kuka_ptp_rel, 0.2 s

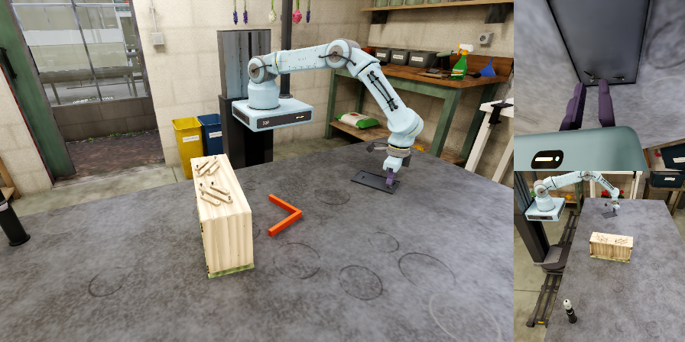R joints -21 73 -9 59 -9 56 -30, 706 181 37, 4 -7 -100, -49 87 -8, 20. Torso joints 579. Base. Camera 1268 -566 521, -81 35 -48, 41 91 -2

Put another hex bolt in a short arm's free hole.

PTP_REL {A1 0.06, A2 2.11, A3 -0.03, A4 -3.08, A5 -0.28, A6 1.15, A7 -0.05}
